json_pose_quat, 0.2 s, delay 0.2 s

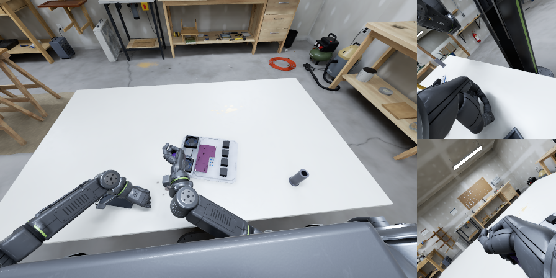R 423 125 1004, 64 76 -9, 77 -64 1, 0, tips 30 55 86, 17 33 56, 4 30 58, -7 25 57, -17 24 54. L 299 253 760, -7 2 -100, 35 94 -1, 0, tips 15 -34 90, 16 -45 91, 6 -37 55, -8 -35 49, -18 -34 45. Base. Head -6 54. Camera 125 -5 1454, 58 -6 -81, -10 -99 0
{"right": {"position": [0.423, 0.125, 1.004], "rotation": [0.282, -0.668, -0.315, -0.612], "gripper": 0.000, "thumb": [0.030, 0.055, 0.086], "index": [0.017, 0.033, 0.056], "middle": [0.004, 0.030, 0.058], "ring": [-0.007, 0.025, 0.057], "little": [-0.017, 0.024, 0.054]}, "left": {"position": [0.299, 0.253, 0.760], "rotation": [0.034, -0.177, -0.984, -0.002], "gripper": 0.000, "thumb": [0.015, -0.034, 0.090], "index": [0.016, -0.045, 0.091], "middle": [0.006, -0.037, 0.055], "ring": [-0.008, -0.035, 0.049], "little": [-0.018, -0.034, 0.045]}, "base": [0.000, 0.000, 0.000], "head": [-0.104, 0.942]}

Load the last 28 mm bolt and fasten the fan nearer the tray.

{"right": {"rotation": [0.282, -0.669, -0.316, -0.611], "thumb": [0.028, 0.056, 0.084], "index": [0.016, 0.038, 0.048], "middle": [0.004, 0.038, 0.044], "ring": [-0.009, 0.035, 0.044], "little": [-0.018, 0.035, 0.040]}, "left": {"position": [0.299, 0.253, 0.758], "thumb": [0.015, -0.035, 0.089], "index": [0.016, -0.043, 0.090], "ring": [-0.008, -0.035, 0.050]}, "head": [-0.104, 0.943]}
